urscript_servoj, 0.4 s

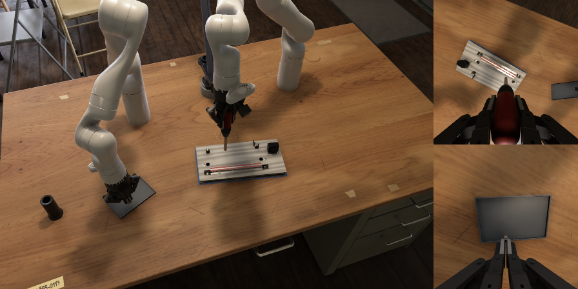R joints 4 39 32 110 -35 44 -106, 459 -436 62, -2 8 -100, -40 91 8, 2. L joints 78 44 64 66 -38 90 -42, 420 -86 277, 2 1 -100, 32 -95 0, 32. Camera 1155 -357 1109, -60 20 -77, 31 95 0
servoj([0.0645, 0.6745, 0.5607, 1.9242, -0.6037, 0.7749, -1.8573]) # right
rq_move(250) # right
servoj([1.3662, 0.7631, 1.1093, 1.1561, -0.6618, 1.5669, -0.7292]) # left
rq_move(159) # left

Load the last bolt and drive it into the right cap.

servoj([-0.0051, 0.6484, 0.4634, 1.8936, -0.5575, 0.8457, -1.6270]) # right
rq_move(255) # right
servoj([1.3846, 0.7139, 1.1105, 1.2641, -0.6160, 1.5127, -0.6284]) # left
rq_move(255) # left
